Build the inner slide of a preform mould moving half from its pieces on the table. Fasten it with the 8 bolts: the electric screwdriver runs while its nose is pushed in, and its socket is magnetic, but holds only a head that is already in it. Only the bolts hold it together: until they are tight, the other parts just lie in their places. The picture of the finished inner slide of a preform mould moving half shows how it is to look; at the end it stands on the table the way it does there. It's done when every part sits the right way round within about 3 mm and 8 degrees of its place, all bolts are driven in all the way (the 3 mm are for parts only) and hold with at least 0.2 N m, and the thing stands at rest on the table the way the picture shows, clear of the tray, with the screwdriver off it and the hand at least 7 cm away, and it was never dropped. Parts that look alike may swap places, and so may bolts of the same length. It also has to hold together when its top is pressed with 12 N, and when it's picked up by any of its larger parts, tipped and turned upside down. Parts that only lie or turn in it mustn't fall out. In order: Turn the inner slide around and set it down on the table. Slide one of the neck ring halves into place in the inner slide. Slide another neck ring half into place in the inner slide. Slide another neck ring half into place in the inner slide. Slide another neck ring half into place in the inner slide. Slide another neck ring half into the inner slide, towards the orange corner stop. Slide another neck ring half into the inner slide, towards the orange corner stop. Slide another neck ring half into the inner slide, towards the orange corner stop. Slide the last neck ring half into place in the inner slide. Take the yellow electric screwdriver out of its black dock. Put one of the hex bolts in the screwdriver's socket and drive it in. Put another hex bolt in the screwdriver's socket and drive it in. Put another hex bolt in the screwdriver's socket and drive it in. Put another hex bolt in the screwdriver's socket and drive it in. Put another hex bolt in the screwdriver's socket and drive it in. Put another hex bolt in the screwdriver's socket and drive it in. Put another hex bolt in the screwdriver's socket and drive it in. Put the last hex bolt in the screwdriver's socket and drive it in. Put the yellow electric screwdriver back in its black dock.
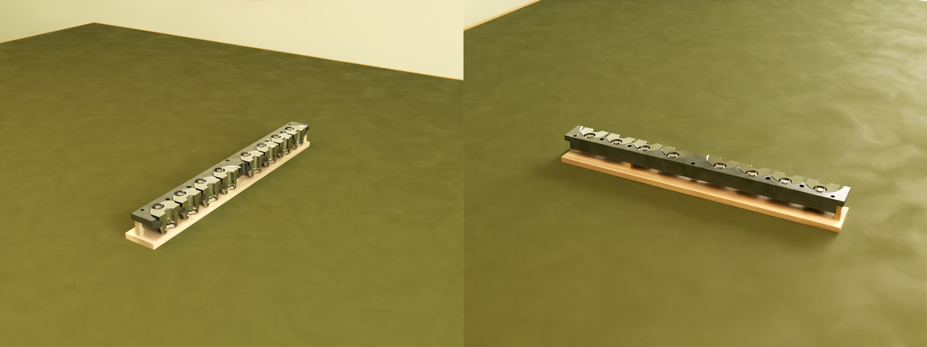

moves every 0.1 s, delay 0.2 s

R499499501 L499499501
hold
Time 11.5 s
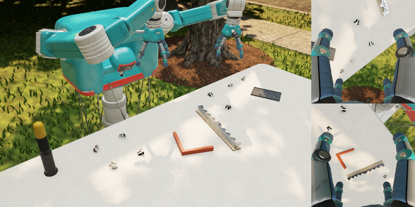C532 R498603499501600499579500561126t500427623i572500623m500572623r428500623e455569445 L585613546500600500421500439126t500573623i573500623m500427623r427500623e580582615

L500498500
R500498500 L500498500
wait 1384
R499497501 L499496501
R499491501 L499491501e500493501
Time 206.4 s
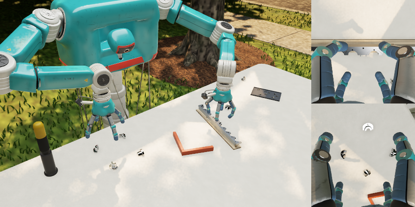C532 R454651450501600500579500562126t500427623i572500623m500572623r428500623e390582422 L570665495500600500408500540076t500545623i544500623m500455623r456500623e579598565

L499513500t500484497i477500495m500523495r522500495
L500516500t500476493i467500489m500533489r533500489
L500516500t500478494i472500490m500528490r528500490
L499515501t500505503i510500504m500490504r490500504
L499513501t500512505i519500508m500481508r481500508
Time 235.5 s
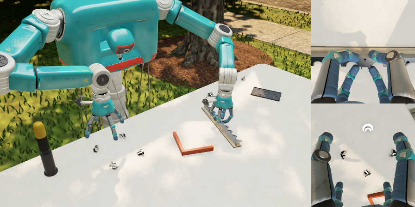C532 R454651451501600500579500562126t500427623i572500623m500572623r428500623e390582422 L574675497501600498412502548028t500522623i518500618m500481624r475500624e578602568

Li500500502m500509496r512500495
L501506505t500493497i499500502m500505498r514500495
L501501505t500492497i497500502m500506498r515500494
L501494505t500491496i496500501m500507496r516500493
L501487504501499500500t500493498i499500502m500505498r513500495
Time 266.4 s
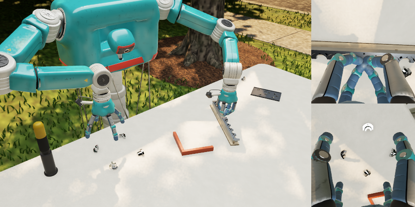C532 R454651450501600500579500562126t500427623i572500623m500572623r428500623e390582422 L579670502500600500420500560000t500510620i510500618m500501618r491500619e582596572

L500480501t500512503i511500504m500482505r488500504
L500483501t500514502i514500503m500479504r486500503
L500487501t500515500i516500501m500480501r484500501
Lt500521500i522500500m500475500r478500500
Lt500518500i519500500m500479500r480500500
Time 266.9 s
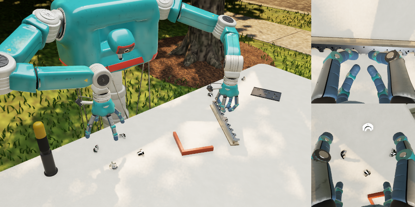C532 R454651451501600500579500562126t500427623i572500623m500572623r428500623e390582422 L579661502500600500420501560032t500524623i523500623m500479623r477500623e583592573

Li513500500
hold
hold
Lr499500500
hold
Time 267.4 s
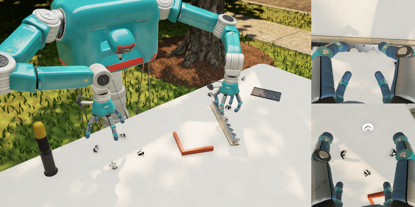C532 R454651451501600500579500562126t500427623i572500623m500572623r428500623e390582422 L579661502500600500420501560075t500545623i544500623m500456623r455500623e583592573

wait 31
L500499500
L500504500500502500500
L500508501500503500500
L501508501500503500500
L501506501500502500500
hold
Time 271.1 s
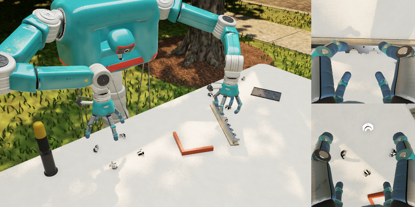C532 R454652450501600500579500562126t500427623i572500623m500572623r428500623e390582422 L580664502500600500422500562075t500545623i544500623m500456623r455500623e583593572

hold
hold
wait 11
L500502500t500498500i497500500m500503500r503500500
L499508500t500490499i485500498m500515498r515500498
L499513501t500482497i475500495m500525495r525500495
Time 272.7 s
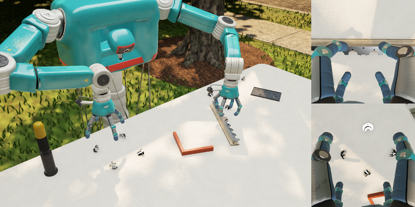C532 R454651451501600500579500562126t500427623i572500623m500572623r428500623e390582422 L580665502500600500422500563075t500544623i544500623m500456623r456500623e582594572

L500516502t500474493i465500488m500535488r535500488
L500516501t500480494i475500491m500525491r525500491
L499514501t500507503i512500504m500488504r488500504
L498512501m500479508r479500508
L499509501
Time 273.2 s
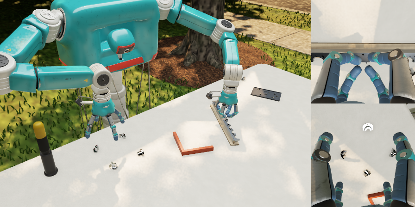C532 R454652451501600500579500562126t500427623i572500623m500572623r428500623e390582422 L580674502500600500422500563020t500520618i513500615m500487615r487500616e581598571

L499509502i516500505
Li519500507m500496501
L500508502t500494500i507500507m500504501r504500500
Li506500506m500504500
Li506500507m500505500
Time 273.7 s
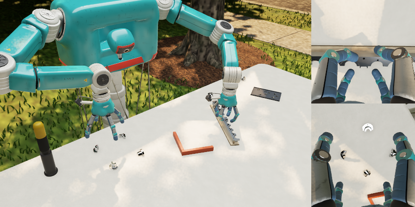C532 R454651451501600499579500562126t500427623i572500623m500572623r428500623e390582422 L580675502500600499422501563055t500534624i520500617m500466623r466500623e580599571

Lt500494500i506500507m500506500r505500500
L501507504t500494500i506500507r504500500
Lt500494500m500505500r504500500
Lt500494500i506500506m500505500r505500500
Lt500494500i505500506m500505500
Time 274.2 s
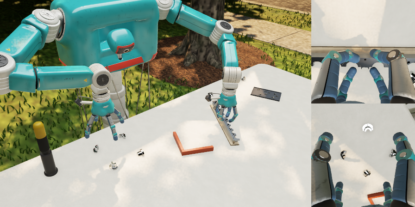C532 R454652451501600500579500562126t500427623i572500623m500572623r428500623e390582422 L579675501500600498423501563037t500524623i517500617m500474623r473500623e580599571

Lt500499500m500505500r504500500
Lm500505500r499500500
Lm500506500
Lm500506500
Li510500506m500506500
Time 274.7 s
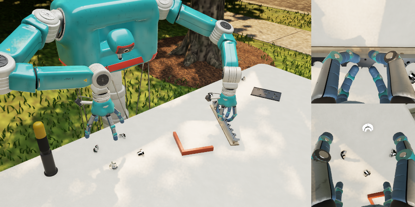C532 R454651451501600500579500562126t500427623i572500623m500572623r428500623e390582422 L579675501500600498423501563029t500522624i516500617m500480623r474500623e580599571

Lt500492497i502500503m500510495r510500497
Lt500491496i501500502m500511494r512500496
Lt500491496i499500502m500512493r513500495
Lt500491496i498500502m500514493r514500495
L503503505t500490496i497500502m500515492r515500494
L503498506i496500501m500516491r517500493
L503491506t500489495i497500501m500518491r518500493
L501483505501498500500t500488494i497500500m500519489r519500492
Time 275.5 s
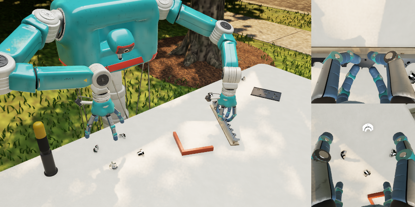C532 R454652450501600500579500562126t500427623i572500623m500572623r428500623e390582422 L579675501500600499423501564025t500520623i513500617m500481624r474500623e580599571

L499481502500492500500t500490496i496500499m500514493
L495485500500485500500t500494498i495500498m500507497r507500498
L500499500500500500500t500496499i494500497m500506498r506500498
Lt500495498i492500497m500508497r508500497
Lt500494497i491500496m500510495r509500496
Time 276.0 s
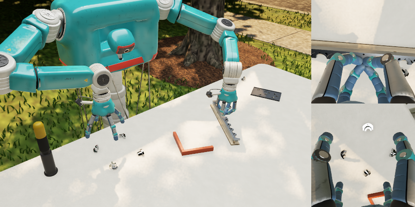C532 R454651450501600500579500562126t500427623i572500623m500572623r428500623e390582422 L579669503500600500416500554000t500508618i510500617m500496616r490500617e582596572

Lt500493497i490500495m500511494r511500495
Lt500492495i488500493m500512492r512500493
Lt500491495i487500492m500514491r513500492
Lt500490494i486500492m500515490r515500491
L499494501t500492495i488500493m500512492r512500492
L499487501t500501500i497500499m500501499r503500499
L500482500t500513504i511500504m500485505r489500504
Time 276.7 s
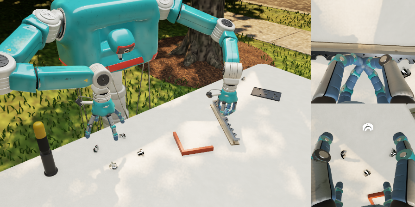C532 R454651450501600500579500562126t500427623i572500623m500572623r428500623e390582422 L579671503500600500420500559000t500506619i508500618m500497618r492500618e582596572

L501480500t500520504i523500505m500472505r476500505
L500481500t500514503i513500504m500481505r486500504
L500485500t500516501i516500502m500481502r484500502
L500491500t500518500i517500500m500481500r483500500
L499495500t500520500i520500500m500480500r481500500
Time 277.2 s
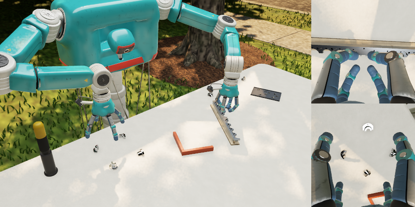C532 R454651451501600500579500562126t500427623i572500623m500572623r428500623e390582422 L580662503500600500420500559033t500523623i524500623m500477623r475500623e583592573

Lm500484500r485500500
Lm500491500
hold
hold
hold
